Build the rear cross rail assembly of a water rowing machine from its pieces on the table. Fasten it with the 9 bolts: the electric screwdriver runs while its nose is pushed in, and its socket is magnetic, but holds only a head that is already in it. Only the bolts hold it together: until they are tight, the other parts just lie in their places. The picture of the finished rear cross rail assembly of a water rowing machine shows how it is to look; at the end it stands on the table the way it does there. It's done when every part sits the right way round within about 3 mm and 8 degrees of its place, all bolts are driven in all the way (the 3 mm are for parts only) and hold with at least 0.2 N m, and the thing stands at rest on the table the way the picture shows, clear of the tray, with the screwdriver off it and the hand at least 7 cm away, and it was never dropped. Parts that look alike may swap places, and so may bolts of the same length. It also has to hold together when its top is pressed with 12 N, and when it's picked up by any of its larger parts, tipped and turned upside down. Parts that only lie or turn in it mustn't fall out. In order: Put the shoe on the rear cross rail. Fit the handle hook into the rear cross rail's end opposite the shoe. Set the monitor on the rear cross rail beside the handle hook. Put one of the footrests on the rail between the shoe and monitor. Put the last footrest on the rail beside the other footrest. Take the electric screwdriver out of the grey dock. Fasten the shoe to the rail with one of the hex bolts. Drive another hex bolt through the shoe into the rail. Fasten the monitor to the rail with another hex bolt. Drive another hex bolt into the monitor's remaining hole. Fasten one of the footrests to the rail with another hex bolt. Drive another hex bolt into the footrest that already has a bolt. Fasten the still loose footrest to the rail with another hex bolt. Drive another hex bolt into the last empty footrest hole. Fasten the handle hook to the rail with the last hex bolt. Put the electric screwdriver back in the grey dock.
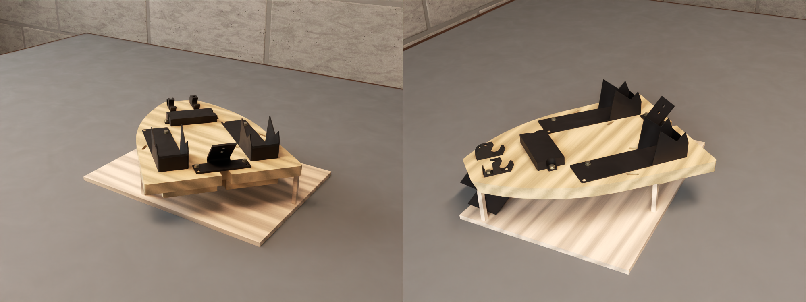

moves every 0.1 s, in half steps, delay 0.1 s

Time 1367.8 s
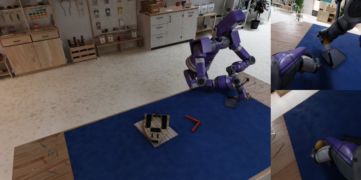C533 R741767600573564524477556420000t536563603i520536570m506534569r491532563e646744641 L716770638445574462428480566000t535435602i521458564m505460564r490462558e787730714

R494510492472522522500
R494510492470522522500
R494508492473520518500
R496506492479516514500
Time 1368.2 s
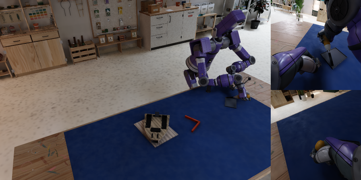C533 R740770597562578501459535416000t536563603i520535570m505534570r491532563e650744641 L716770638445574462428480566000t535435602i521458564m505460564r490462558e787730714

R498502493487512508500
R499496496492508504500
R504488495496504499500
R508482490m500510491
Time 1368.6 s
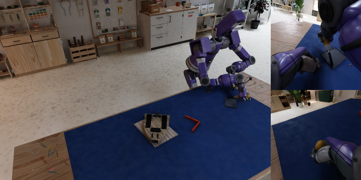C533 R739770596557582492452525416000t536563603i520535570m505535570r491532564e654744642 L716770638445574462428480566000t535435602i521458564m505460564r490462558e787730714

R509476486
R509476486r500509490e511486485
R508480490
hold
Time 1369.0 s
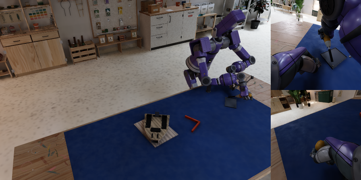C533 R741766593558581491452525416000t536563603i520535570m505534569r491532564e656742640 L716770638445574461427480566000t535435602i521458564m505460564r490462558e787730714

Rm501510491
hold
hold
hold
hold
hold
Rm500510491
hold
hold
hold
hold
hold
Rm499510491
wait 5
Rr499509489
hold
R502498501505496497500m500510491
R503498503511492493500
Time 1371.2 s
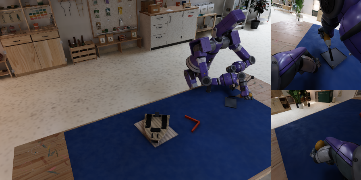C533 R742765593559581491452526416000t536563603i520535570m505534569r491532564e656741639 L716770638445574462428480566000t535435602i521458564m505460564r490462558e787730714

R504498506519488487500
R506496508523484482500e475496487
R506494506523484480500
R504494506522486484500m501510492
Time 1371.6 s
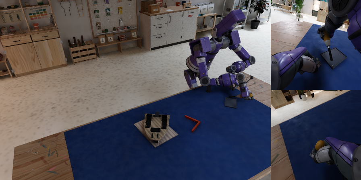C533 R743765595567574507464541417000t536563603i520535570m505534569r491532564e653742639 L716770638445574462428480566000t535435602i521458564m505460564r490462558e787730714

R502502507516490489500r500509489
R498508506509494492500
R496514505505496497500
R497514503
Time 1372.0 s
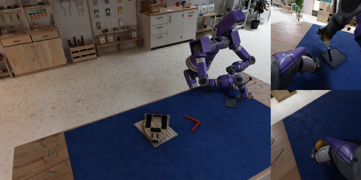C533 R744765596572566519473552419000t536563603i520535570m506534570r491532564e650742638 L716770638445574462428480566000t535435602i521458564m505460564r490462558e787730714

R499512504
R499510502
Rm500510491
hold
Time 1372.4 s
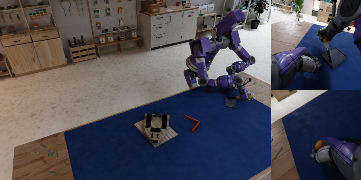C533 R743768597572567520473553419000t536563603i520535570m506534569r491531563e649742639 L716770638445574461428480566000t535435602i521458564m505460564r490462558e787730714

hold
Rm499511492
Rr499510490
hold
hold
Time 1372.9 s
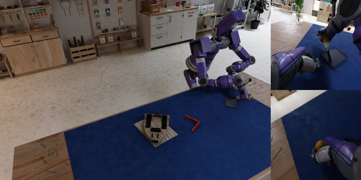C533 R744768597572567520473553420000t536563603i520535570m505534569r491532563e650742639 L716770638445574462428480566000t535435602i521458564m505460564r490462558e787730714

hold
hold
hold
hold
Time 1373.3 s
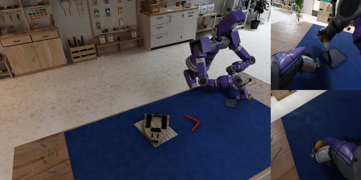C533 R743768597572567520473553420000t536563603i520535570m505534570r491532563e650742639 L716770638445574462428480566000t535435602i521458564m505460564r490462558e787730714

Rr499510490
Rm500510491
hold
hold
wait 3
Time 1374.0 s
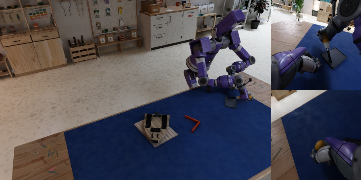C533 R743768597572567520473553420000t536563603i520535570m505534569r491532563e650742639 L716770638445574462428480566000t535435602i521458564m505460564r490462558e787730714

Rr500510491
R497500501
R495500503
R492500504e483502501
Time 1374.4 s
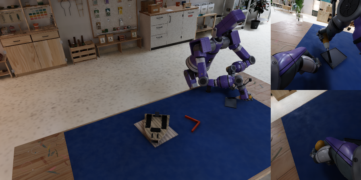C533 R743768597572567520473553420000t536563603i520535570m505534569r491532564e650742639 L716770638445574462428480566000t535435602i521458564m505460564r490462558e787730714

R490498505
R490498505499500497500
R494500506r499509490
R494500504
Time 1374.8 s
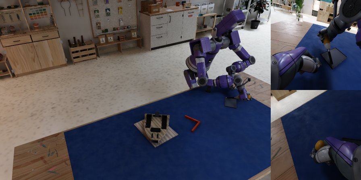C533 R742768598572567520473553420000t536563603i520536570m505534569r491532564e647743639 L716770638445574462428480566000t535435602i521458564m505460564r490462558e787730714

R497500503
R497502503
R498502506
R500500506
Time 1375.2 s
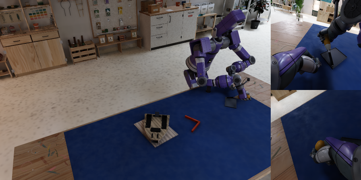C533 R741768599572567520473553420000t536563603i520535570m505534569r491532563e646743640 L716770638445574462428480566000t535435602i521458564m505460564r490462558e787730714

R503500505i501508487
R502500507501500496500
R501500509508496490500
R501498511514490483500
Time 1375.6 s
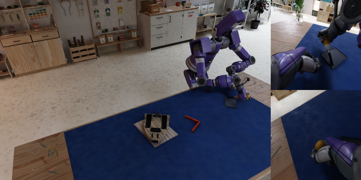C533 R741768600572567521474553420000t536563603i520535570m505534569r491532563e646743640 L716770638445574462428480566000t535435602i521458564m505460564r490462558e787730714

R500494513521486480500m501511492
R500490513525486476500
R499490510525484475500
R498490512526484473500
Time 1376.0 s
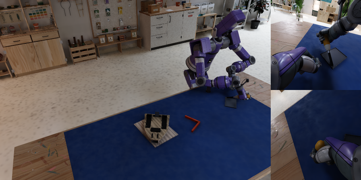C533 R742766602576554536488566426000t536563603i520536570m506535570r491532564e644743640 L716770638445574462428480566000t535435602i521458564m505460564r490462558e787730714

R496488511528484473500m500510491
R494488511528484473500e486498498
R495488509528484473500
R495488509528486473500m499510491
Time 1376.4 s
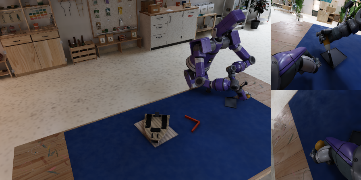C533 R741763605577532555510579440000t536563603i520536570m506534570r491532564e642742638 L716770638445574462428480566000t535435602i521458564m505460564r490462558e787730714

R497488510527486475500
R497488510527484475500i501508486
R496488507530484474500
R494488506530486474500r499510491
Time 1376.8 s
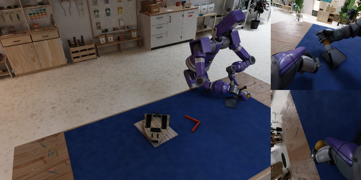C533 R740759607572508569530586459000t536563603i520536570m505534569r491532563e644741637 L716770638445574462427480566000t535435602i521458564m505460564r490462558e787730714

R494488506528486473500
R494488506528484473500
R492488504530484474500
R492490504527486475500
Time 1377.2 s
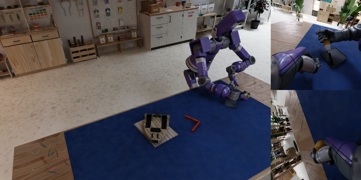C533 R738755608561482577549585482000t536563603i520536570m505534569r491532563e650739635 L716770638445574462427480566000t535435602i521458564m505460564r490462558e787730714

R493490502525488476500
R495492503521490482500
R501500503504500495500
R507508504486514510500
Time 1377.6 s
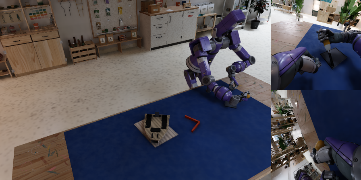C533 R736752608548461578561579502000t536563603i520536570m505534569r491532563e657735631 L716770638445574462427480566000t535435602i521458564m505460564r490462558e787730714

R507512504477522518500
R508512502475522519500
R508512501474522521500
R509512499474522521500
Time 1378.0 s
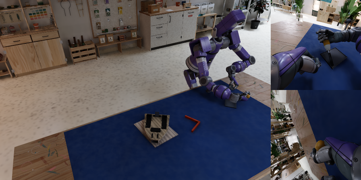C533 R738755608559478578551585485000t536563603i520536570m505534569r491532563e651739634 L716770638445574462428480566000t535435602i521458564m505460564r490462558e787730714

R507514498474522521500
R507514498474522521500
R507514498472524522500
R507514498472524522500
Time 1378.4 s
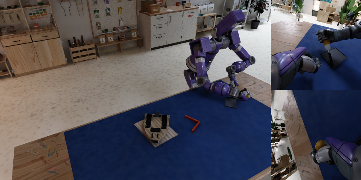C533 R740759607570503571533587463000t536563603i520536570m505534569r491532564e645741636 L716770638445574462428480566000t535435602i521458564m505460564r490462558e787730714

R505512497472522520500
R505512497472522520500
R504512495472522520500
R502512492472522520500
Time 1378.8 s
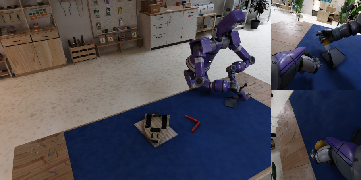C533 R741762605576528558513581443000t536563603i520536570m505534569r491532564e642741637 L716770638445574462428480566000t535435602i521458564m505460564r490462558e787730714

R501512492472522522500
R501510492472522522500m500510491
R501510492472522520500
R501508492473522518500
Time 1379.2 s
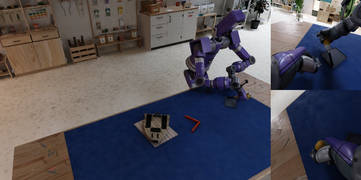C533 R741766603576551540492569428000t536563603i520536570m505534569r491532564e642742638 L716770638445574462428480566000t535435602i521458564m505460564r490462558e787730714

R500508494477518518500
R500504494480514515500
R500498494489510507500
R502492494496506501500m501510492
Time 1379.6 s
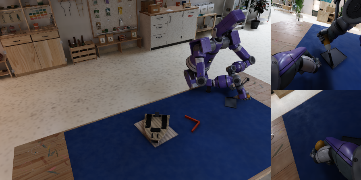C533 R741768600572566523476554420000t536563603i520536570m505534569r491532564e645742639 L716770638445574462428480566000t535435602i521458564m505460564r490462558e787730714

R505486491498504499500
R508480490
R510478489m500510491
R509478486r499509490
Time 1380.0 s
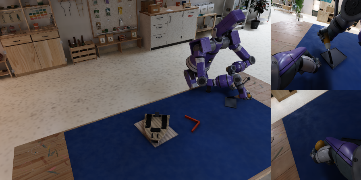C533 R742766598572566519473553419000t536563603i520536570m506535570r491532564e647742638 L716770638445574462428480566000t535435602i521458564m505460564r490462558e787730714

R506484489
hold
hold
hold
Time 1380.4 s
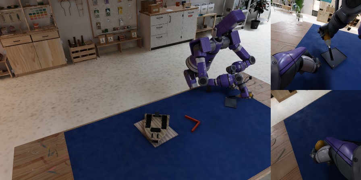C533 R743763597573566519473553419000t536563603i520536570m506535570r491532564e649741636 L716770638445574462428480566000t535435602i521458564m505460564r490462558e787730714

Rr500509489
hold
hold
hold
Ri501508486
hold
hold
hold
hold
hold
hold
Rm499510491
hold
hold
hold
hold
Rm500510491
hold
hold
hold
hold
Rr499509489
hold
Rm501510492
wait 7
Rm500510491
hold
hold
hold
hold
Rm499510492
hold
hold
hold
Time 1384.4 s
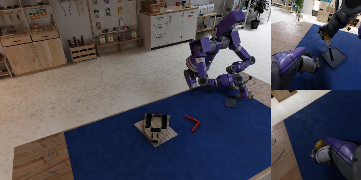C533 R743763597573566519473553419000t536563603i520535570m505534569r491532564e649741636 L716770638445574462428480566000t535435602i521458564m505460564r490462558e787730714

Rr500509490
hold
hold
Rm500510492
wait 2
R499494504500498500500
R499484508503494499500m501510491
R499480521506486496500
R498482539511474493500
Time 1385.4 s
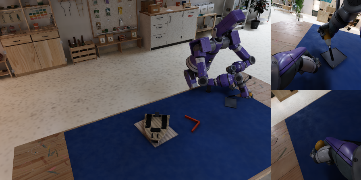C533 R743761598573565522476554419000t536563603i520535570m506534569r491532564e648741636 L716770638445574462428480566000t535435602i521458564m505460564r490462558e787730714

R493486554515464486500e462500500
R487480565515458480500
R482472568515456473500r499509490
R480464567512456468500
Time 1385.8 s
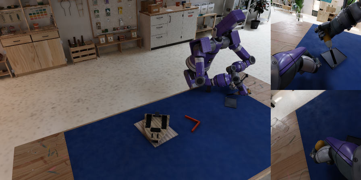C533 R742757611571553546504563422000t536563603i520535570m506534569r491532564e642741637 L716770638445574462428480566000t535435602i521458564m505460564r490462558e787730714

R476454560508458463500m500510492
R470450553505464459500
R464446547502468456500
R457446543497472453500m499510492
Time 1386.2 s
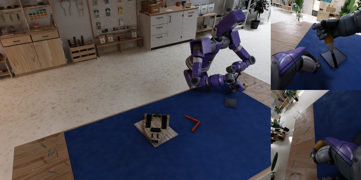C533 R735745625566529569545558433000t536563603i520535570m506534569r491532564e628743642 L716770638445574462428480566000t535435602i521458564m505460564r490462558e787730714

R453448535493478449500
R450454526490486448500
R446460516488492448500
R441468508485498449500
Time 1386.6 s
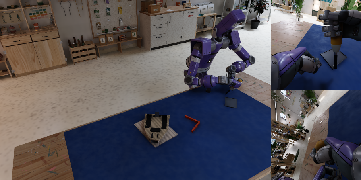C533 R726736630565512575568536436000t536563603i520535570m505534570r491532564e619744649 L716770638445574462428480566000t535435602i521458564m505460564r490462558e787730714

R438478503483504450500
R444486498483508456500
R456492498487508468500i502508487
R469494498490506478500m500510491
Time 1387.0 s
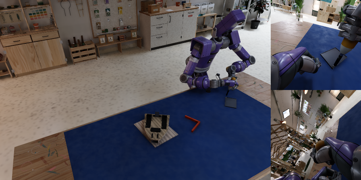C533 R714731630569498572572504431000t536563603i520535570m505534570r491532564e613747664 L716770638445574462428480566000t535435602i521458564m505460564r490462558e787730714

R485496499494502487500
R494498498
hold
R500500500500500500500
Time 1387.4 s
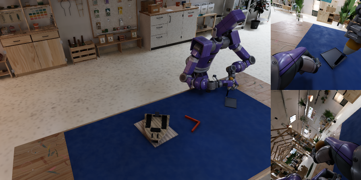C533 R711731630570494571571496429000t536563603i520535570m505534569r491532564e614748670 L716770638445574462428480566000t535435602i521458564m505460564r490462558e787730714

Ri501508487
hold
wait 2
R500498500497500501500
hold
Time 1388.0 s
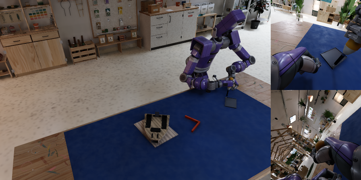C533 R711731630570494571571496429000t536563603i520535570m505534569r491532564e614749670 L716770638445574462428480566000t535435602i521458564m505460564r490462558e787730714

hold
hold
hold
Rm501510492
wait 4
Rm500510491
hold
R499500502
R501504503
R501508503m499510492
R501512503
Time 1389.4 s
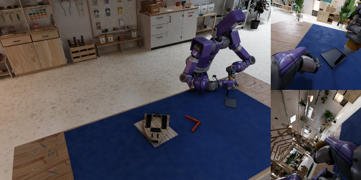C533 R711731630570494571571496429000t536563603i520535570m506534569r491532564e614749670 L716770638445574462428480566000t535435602i521458564m505460564r490462558e787730714

R501512503497498501500
R502510501
R500508500
R499508502499500502500r500509489
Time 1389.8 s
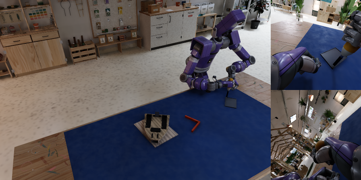C533 R711733630570495571571496430000t536563603i520535570m505534570r491532564e615749671 L716770638445574462428480566000t535435602i521458564m505460564r490462558e787730714

R499508502
R502506501m500510491
R502504501
R500504500
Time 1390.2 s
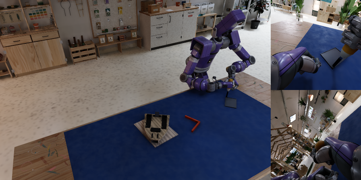C533 R711735631570495571571496430000t536563603i520535570m505534569r491532563e615749671 L716770638445574462428480566000t535435602i521458564m505460564r490462558e787730714

R500506500
R500506500
R500498500
Rr499509490
